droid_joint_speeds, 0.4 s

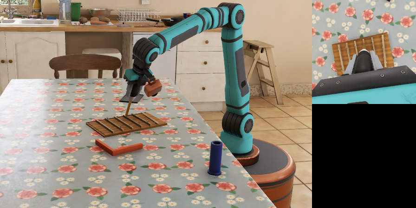R joints -2 10 96 -26 80 -74, 738 -75 902, -7 -44 -90, -99 14 1, 36. Base. Camera 1828 1266 1395, -64 -70 -30, -74 67 3

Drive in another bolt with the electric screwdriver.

[0.30, 0.03, -0.21, 0.63, -0.04, -0.46, 0.76, 0.000, 0.000, 0.000]
